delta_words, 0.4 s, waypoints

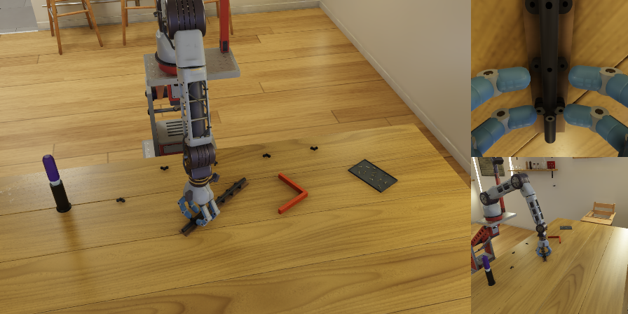R -113 1111 1012, -5 99 -9, 78 -2 -62, 29, tips 18 -22 131, 18 23 131, -18 20 130, -18 -20 129. Base. Camera 1125, 0 64 76, 100 -1 0

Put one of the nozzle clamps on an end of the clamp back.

R right 0 tipaway 1 open 3t500498500i500501500m500503499r500497500 B500500500
